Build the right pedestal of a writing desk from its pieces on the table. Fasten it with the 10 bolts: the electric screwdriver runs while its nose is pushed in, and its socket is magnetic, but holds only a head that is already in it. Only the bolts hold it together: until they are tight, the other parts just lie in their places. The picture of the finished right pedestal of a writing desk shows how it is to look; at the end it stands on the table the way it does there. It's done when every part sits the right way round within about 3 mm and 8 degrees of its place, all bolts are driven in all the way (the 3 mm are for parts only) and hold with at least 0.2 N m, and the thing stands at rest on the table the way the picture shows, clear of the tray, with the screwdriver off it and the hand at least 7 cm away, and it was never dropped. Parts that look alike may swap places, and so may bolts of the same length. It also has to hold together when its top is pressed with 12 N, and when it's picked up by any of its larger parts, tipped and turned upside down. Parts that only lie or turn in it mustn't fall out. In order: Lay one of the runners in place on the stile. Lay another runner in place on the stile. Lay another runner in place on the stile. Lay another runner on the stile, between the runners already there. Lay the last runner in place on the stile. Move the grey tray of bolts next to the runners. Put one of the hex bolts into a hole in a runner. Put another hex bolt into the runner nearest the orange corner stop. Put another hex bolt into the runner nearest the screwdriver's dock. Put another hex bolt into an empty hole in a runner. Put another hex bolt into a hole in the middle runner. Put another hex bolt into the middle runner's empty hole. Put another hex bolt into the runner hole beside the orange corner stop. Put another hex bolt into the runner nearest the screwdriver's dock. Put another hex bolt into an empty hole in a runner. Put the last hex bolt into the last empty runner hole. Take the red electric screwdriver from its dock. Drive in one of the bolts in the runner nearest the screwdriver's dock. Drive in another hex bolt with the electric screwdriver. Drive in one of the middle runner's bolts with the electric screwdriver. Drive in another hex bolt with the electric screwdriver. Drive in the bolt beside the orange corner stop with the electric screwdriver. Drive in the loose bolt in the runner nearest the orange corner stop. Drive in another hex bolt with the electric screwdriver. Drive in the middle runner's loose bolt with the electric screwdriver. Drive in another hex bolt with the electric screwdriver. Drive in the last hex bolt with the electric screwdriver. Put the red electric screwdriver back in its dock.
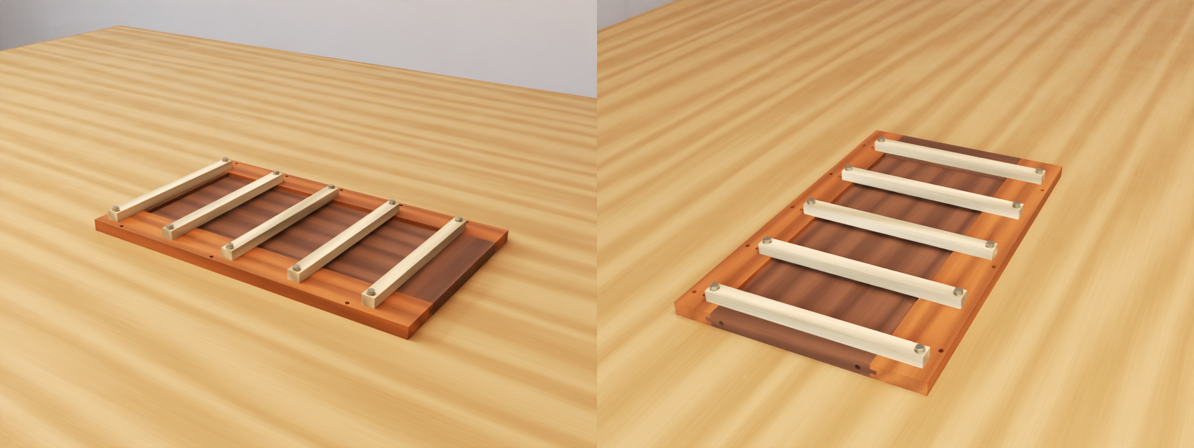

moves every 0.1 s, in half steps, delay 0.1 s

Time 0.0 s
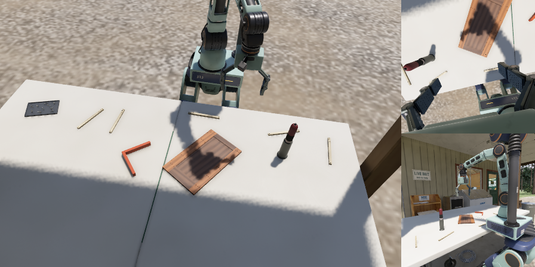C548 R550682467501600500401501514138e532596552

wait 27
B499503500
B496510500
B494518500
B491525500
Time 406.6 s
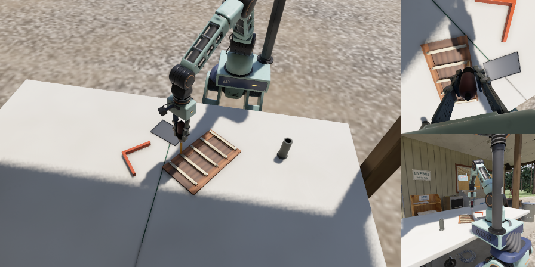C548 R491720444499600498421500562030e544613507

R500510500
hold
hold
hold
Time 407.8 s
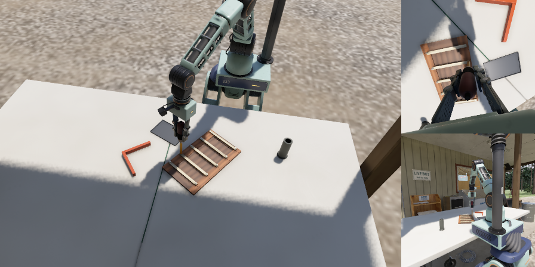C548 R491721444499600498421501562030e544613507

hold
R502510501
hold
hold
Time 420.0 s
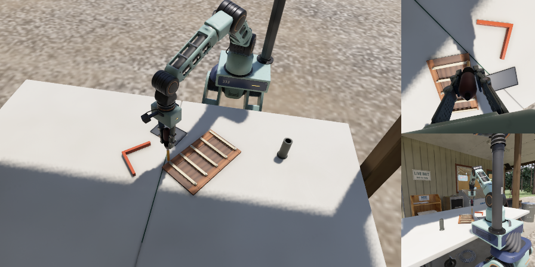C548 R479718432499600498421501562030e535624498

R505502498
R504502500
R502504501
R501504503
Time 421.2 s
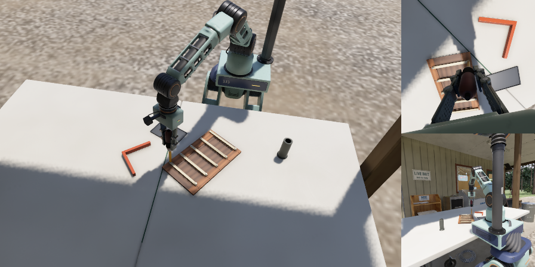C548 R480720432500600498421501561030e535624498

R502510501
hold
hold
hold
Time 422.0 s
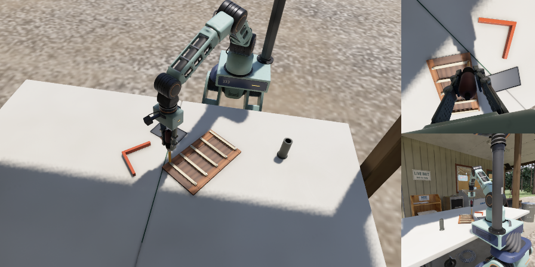C548 R480721432499600498421501562030e536624498

hold
hold
hold
R500510500
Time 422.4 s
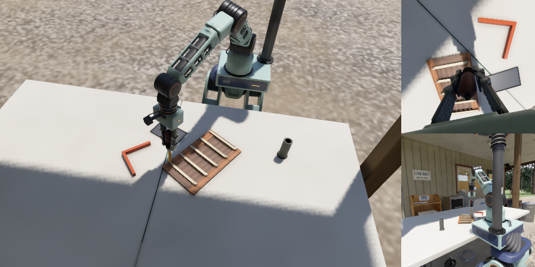C548 R480721432499600498421501562030e536624498

R500512500
hold
hold
hold
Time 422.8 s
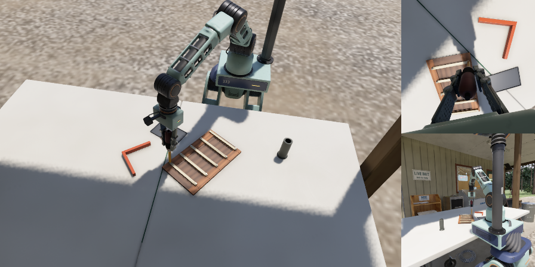C548 R480721432499600498421501562030e536624498

R500510500
hold
hold
R500512500
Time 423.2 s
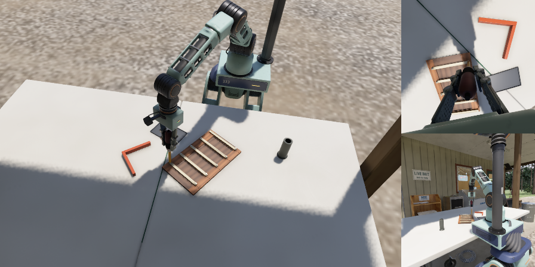C548 R480721432499600498421501562030e536624498

hold
hold
hold
hold
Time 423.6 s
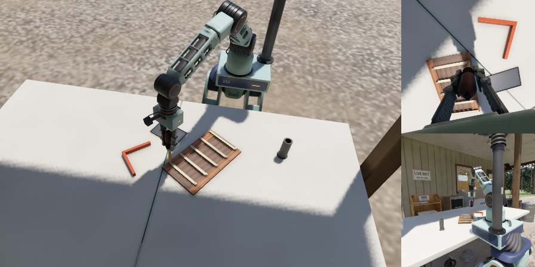C548 R480721432499600498421501562030e536624498

hold
hold
hold
hold
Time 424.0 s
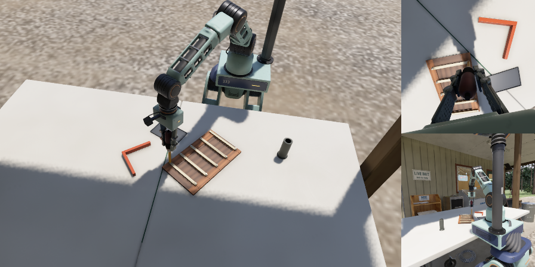C548 R480721432499600498421501562030e536624498

R500510500
hold
hold
R500510500
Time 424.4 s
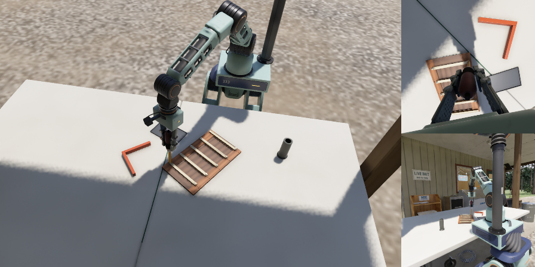C548 R480721432499600498421501562030e536624498

hold
hold
R500510500
hold
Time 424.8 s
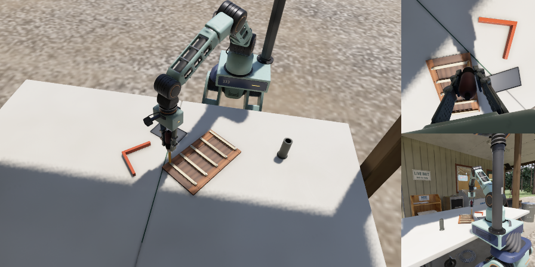C548 R480722432499600498421501562030e536624498

hold
hold
R500510500
hold
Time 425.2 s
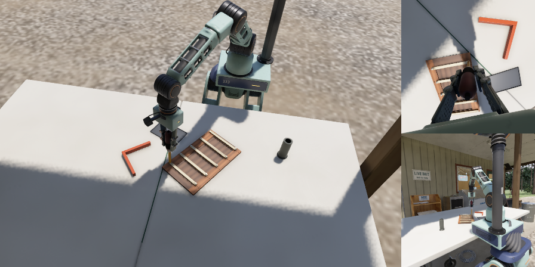C548 R480722432499600498421501562030e536624498

R500512500
hold
hold
hold
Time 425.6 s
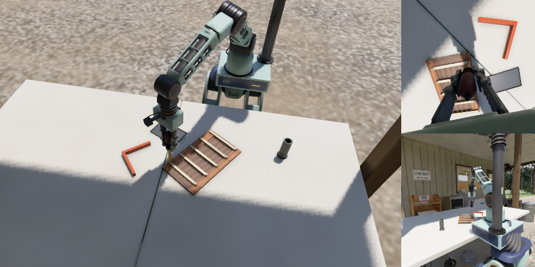C548 R480722432499600498421501562030e536624498

hold
hold
hold
hold
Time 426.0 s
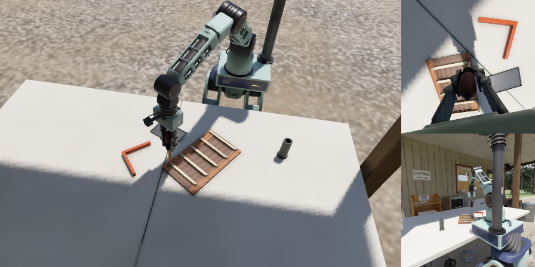C548 R480722432499600498421501562030e536624498

hold
hold
hold
hold
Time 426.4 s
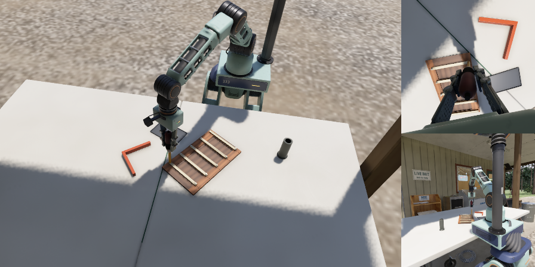C548 R480722432499600498421501561030e536624498

hold
hold
hold
hold
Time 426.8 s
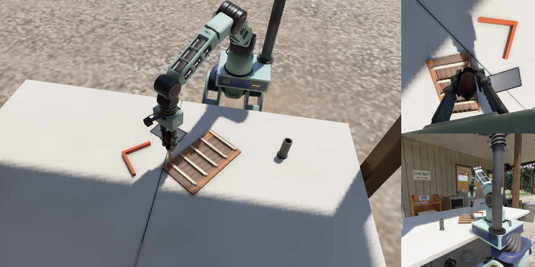C548 R480722432499600498421501561030e535624498

hold
hold
hold
hold
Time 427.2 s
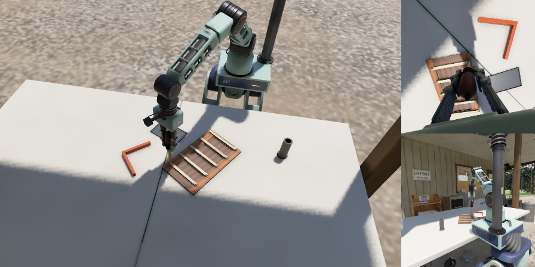C548 R480722432499600498421501562030e536624498

hold
hold
hold
hold
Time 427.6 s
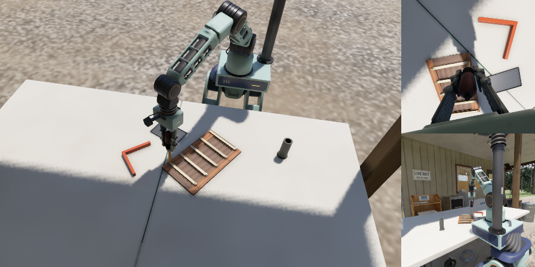C548 R480722432499600498421501562030e536624498

hold
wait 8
R500508500
R500504500
R502500501
